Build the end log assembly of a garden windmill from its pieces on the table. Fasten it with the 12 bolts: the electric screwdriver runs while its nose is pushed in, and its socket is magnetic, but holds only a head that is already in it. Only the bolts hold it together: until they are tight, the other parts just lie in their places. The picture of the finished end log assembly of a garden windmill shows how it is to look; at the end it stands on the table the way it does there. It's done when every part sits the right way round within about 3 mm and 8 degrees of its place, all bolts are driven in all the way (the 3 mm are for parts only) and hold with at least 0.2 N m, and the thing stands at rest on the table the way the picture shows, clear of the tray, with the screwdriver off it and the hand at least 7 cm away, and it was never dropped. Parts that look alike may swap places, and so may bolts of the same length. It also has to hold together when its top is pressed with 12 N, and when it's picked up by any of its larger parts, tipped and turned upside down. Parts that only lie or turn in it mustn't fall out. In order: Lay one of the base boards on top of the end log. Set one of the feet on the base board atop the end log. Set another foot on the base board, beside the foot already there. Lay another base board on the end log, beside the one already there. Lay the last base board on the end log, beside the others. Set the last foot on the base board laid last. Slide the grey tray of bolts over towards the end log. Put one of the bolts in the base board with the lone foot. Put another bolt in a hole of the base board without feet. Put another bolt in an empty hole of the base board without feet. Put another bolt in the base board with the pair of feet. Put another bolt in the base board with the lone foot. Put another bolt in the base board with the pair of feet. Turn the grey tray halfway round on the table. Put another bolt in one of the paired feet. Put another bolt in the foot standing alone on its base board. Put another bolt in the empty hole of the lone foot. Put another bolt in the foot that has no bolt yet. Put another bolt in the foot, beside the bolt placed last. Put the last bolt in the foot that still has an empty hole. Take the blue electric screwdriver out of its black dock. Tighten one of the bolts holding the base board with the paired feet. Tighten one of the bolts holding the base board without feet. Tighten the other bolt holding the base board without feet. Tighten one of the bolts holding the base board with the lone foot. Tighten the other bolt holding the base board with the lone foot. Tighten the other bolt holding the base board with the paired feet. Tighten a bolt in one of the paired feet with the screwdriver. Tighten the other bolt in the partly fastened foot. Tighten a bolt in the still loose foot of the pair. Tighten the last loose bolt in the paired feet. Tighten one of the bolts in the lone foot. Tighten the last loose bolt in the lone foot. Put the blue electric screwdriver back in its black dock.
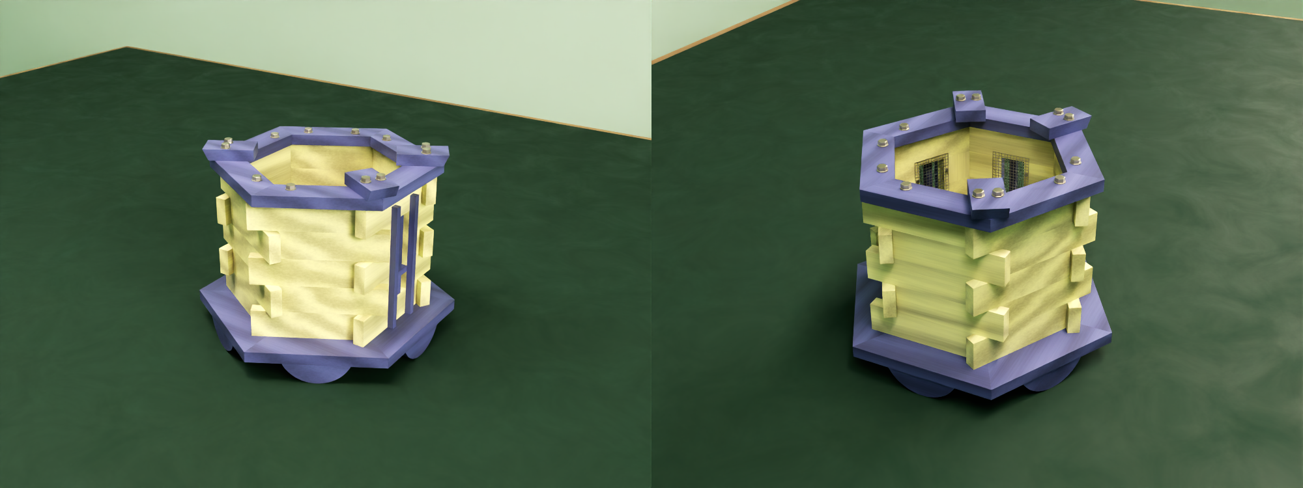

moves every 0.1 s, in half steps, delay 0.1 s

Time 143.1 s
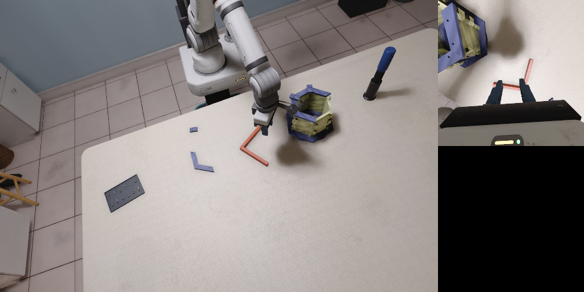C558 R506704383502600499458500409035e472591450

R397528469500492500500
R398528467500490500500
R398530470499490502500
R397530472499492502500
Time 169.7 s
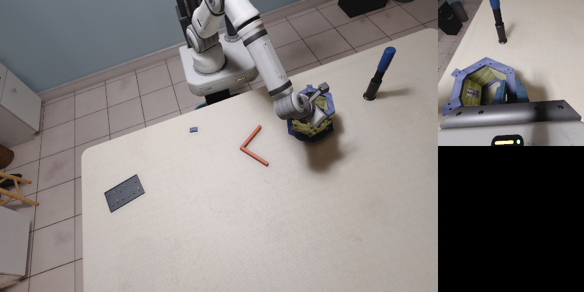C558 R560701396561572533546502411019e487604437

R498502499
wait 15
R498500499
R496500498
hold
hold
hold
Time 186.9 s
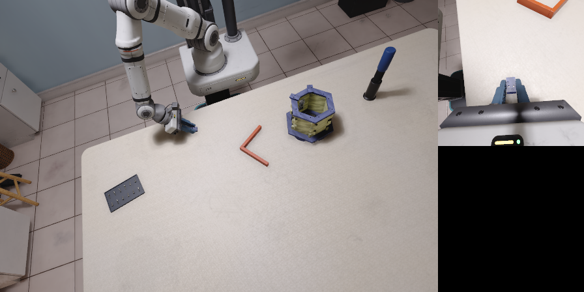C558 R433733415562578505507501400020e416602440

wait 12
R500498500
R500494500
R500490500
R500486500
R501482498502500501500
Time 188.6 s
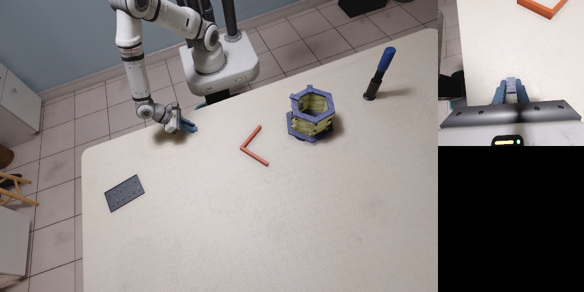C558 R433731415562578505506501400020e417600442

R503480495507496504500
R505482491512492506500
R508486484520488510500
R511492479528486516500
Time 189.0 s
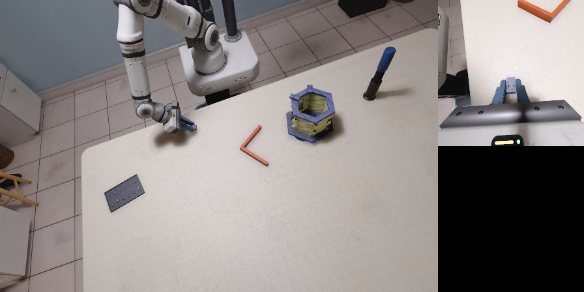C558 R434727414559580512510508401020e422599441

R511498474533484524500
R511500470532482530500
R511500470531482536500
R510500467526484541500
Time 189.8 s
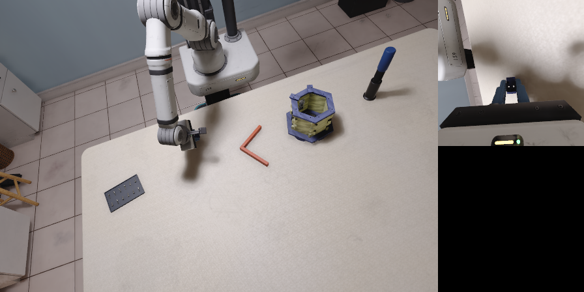C558 R439726400506585553513552415020e444606425

R508500459496488556500
R509498457487488556500
R507498456481488555500
R506500454474486554500
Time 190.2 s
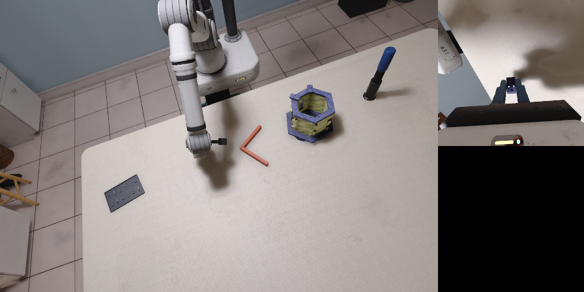C558 R441727391467582547499550413020e458610422

R507502452468484549500
R510502451462484543500
R510502454458482537500
R509504455459482531500
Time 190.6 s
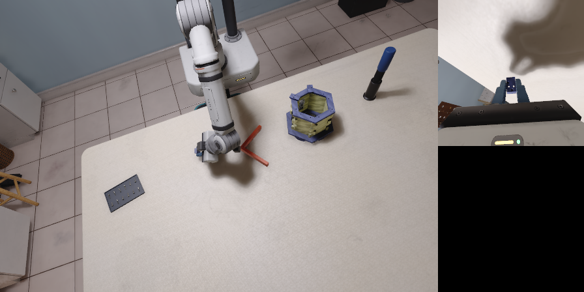C558 R443728381435573522495525403020e469612421

R509508462465484525500
R508512471472486515500
R507514481480490508500
R504512488489494503500
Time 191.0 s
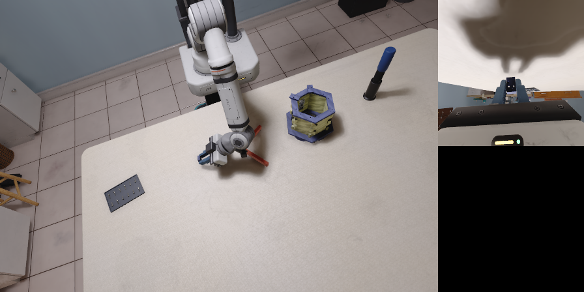C558 R444731373423564498504501400020e474615420

R500510496
R500506500499498502500
hold
R500500500500500500500
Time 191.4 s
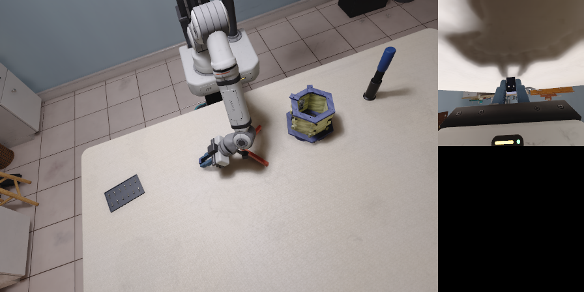C558 R445733372422563494506498400020e475616419

hold
hold
R500500500500500500515
hold
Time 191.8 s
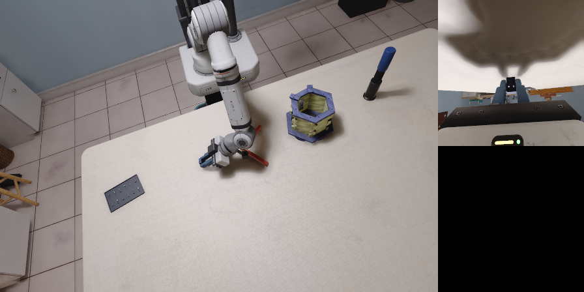C558 R445733372423563494506498400020e475616419

hold
hold
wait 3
R501498503
R499496502501500498500
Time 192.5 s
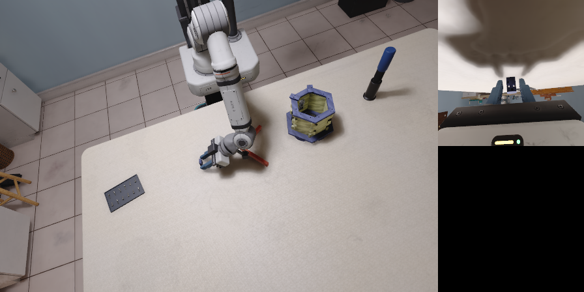C558 R445733372423563494506498400035e475616420

R500494500500500491500
R498494499500500482500
R496496500501500471500
R496498500504500462500
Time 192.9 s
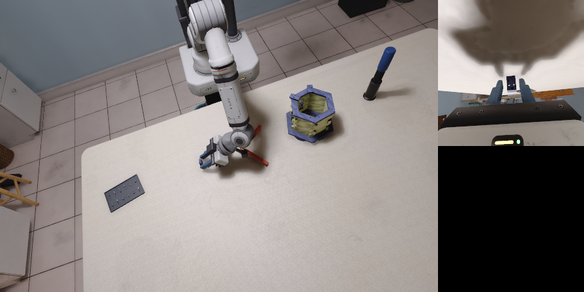C558 R444732372429570494506498400035e471611422

R497498501503502454500
R497498501503502450500
R497496501503500450500
R497496501503500450500
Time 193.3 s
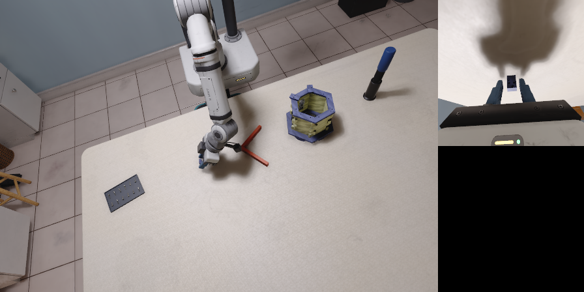C558 R444731372456590497505499400035e460603428

R497496501503500450500
R498498499503500450500
R498500499503500450500
R500500500503500450500
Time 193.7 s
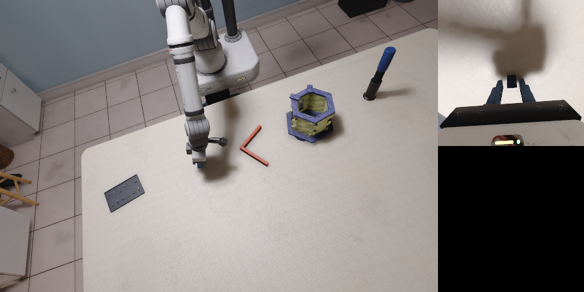C558 R443730373491600499505500400035e448601431

R500500500504498448500
R500500500504498448500
R500500500503500450500
R500498500502500449500
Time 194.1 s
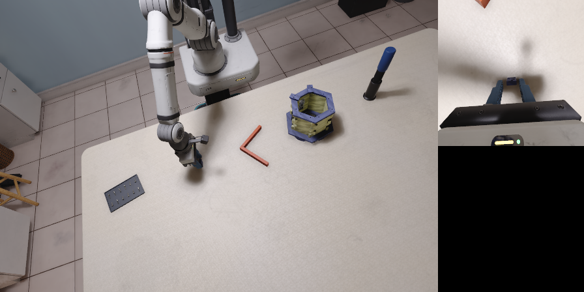C558 R443729372528596502505501400035e437604428

R498498499502500452500
R498498499501500458500
R500498500502500470500
R500498500501500480500
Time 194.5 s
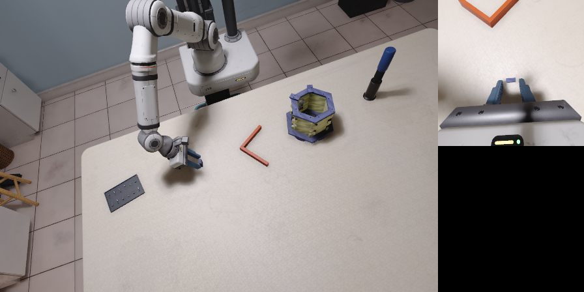C558 R442729372557582503505500400035e427611425

R498498499501500489500
hold
hold
hold
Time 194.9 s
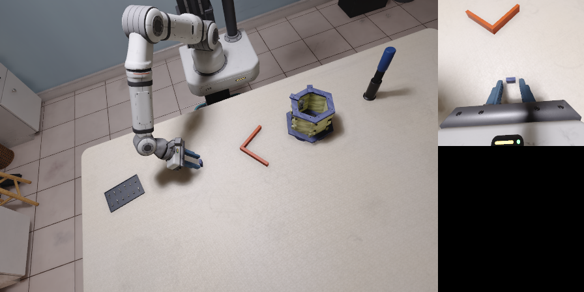C558 R442728372563578504505500400035e426612424

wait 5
R502502501
R503506499
R503508499
R503506499
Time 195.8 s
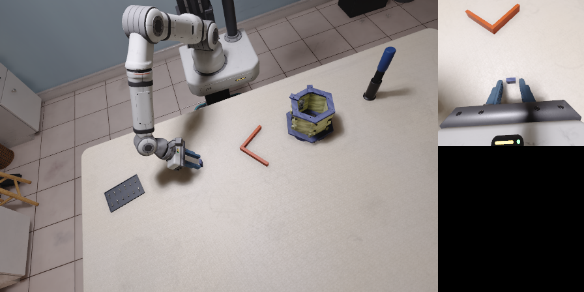C558 R442729372562578504505501400035e426613423

R502504501
hold
hold
R500500500500500500477
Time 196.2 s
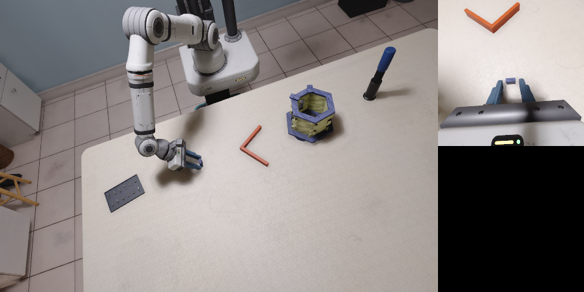C558 R442730372562578504505501400035e426613423

hold
hold
hold
hold
hold
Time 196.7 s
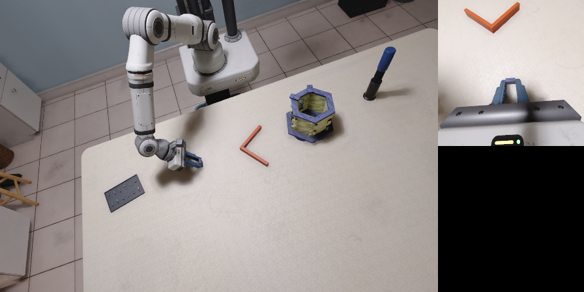C558 R442730372562578504506501400020e426613423

hold
R500500500500500500492
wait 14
R500498500
R500496500
R500490500
R500484500
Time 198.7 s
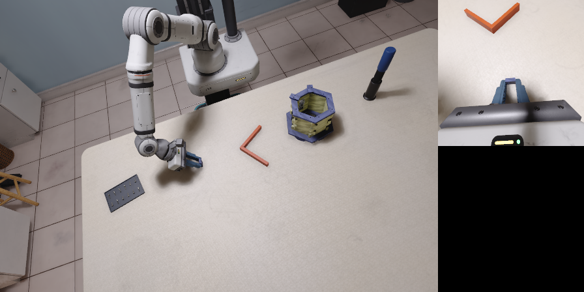C558 R442729372562578504505501400020e426613423

R500482500501502503500
R500482500503504508500
R501484498507506517500
R501488498510512528500
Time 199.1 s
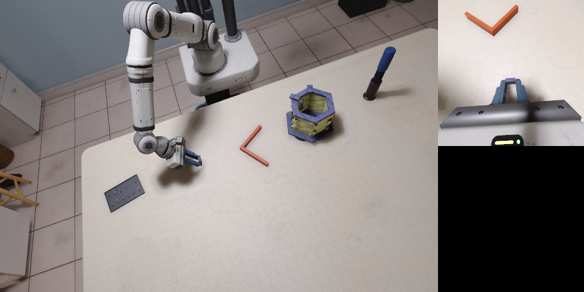C558 R442726372557582504502503400020e429609426

R504494497515516537500
R504498497517520545500
R505502496519522550500
R504502497519522555500
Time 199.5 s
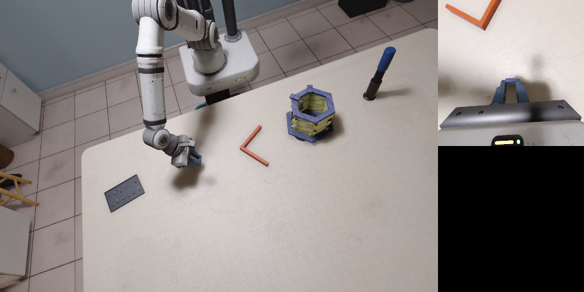C558 R444725371530595509486514402020e438605428

R504502497519524555500
R503504499519524555500
R499506502521524556500
R497506501521526556500
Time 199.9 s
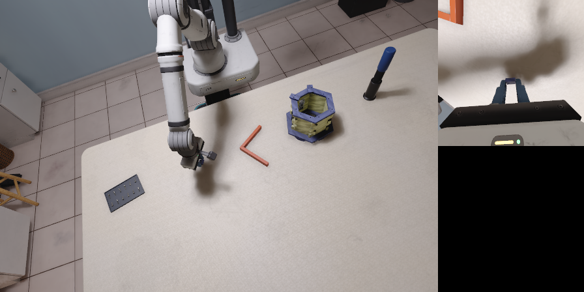C558 R445726370493598521462517409020e450607424

R499508502522526554500
R498508504522524554500
R497510505520524553500
R497508505518522552500
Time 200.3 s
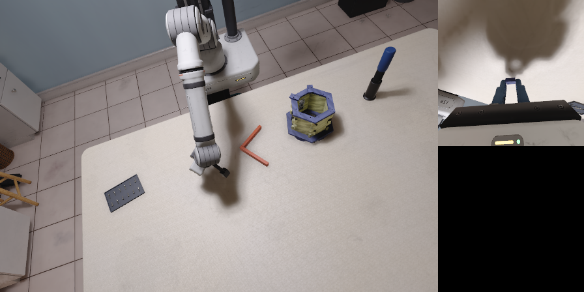C558 R445729370462584539440511420020e459618415

R500510504516520547500
R501512503515516537500
R501514503511512526500
R499514502507508517500
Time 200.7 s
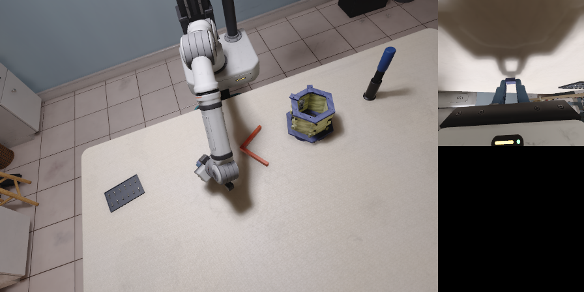C558 R445732370447566553429500429020e464631407

R501512503503504508500
R500508500
R499504502500500500500
hold
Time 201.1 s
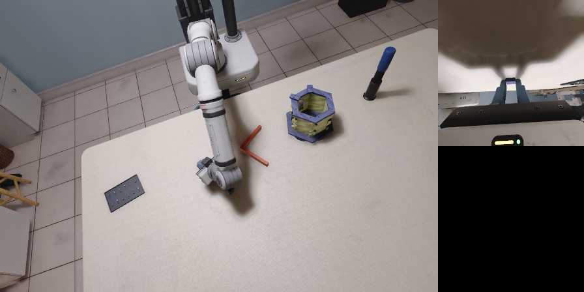C558 R445734371445563555428498431020e465634405

hold
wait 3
R500500500500500500515
hold
hold
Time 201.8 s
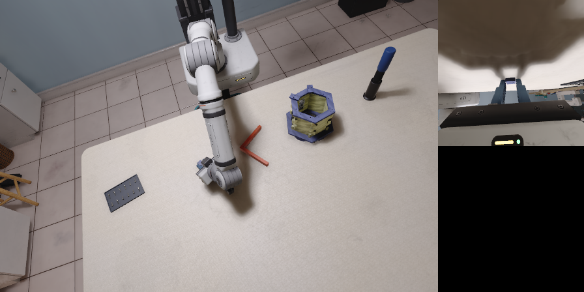C558 R445734371445563555428498430031e465634405

hold
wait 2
R500498500
R500496500
R500492500
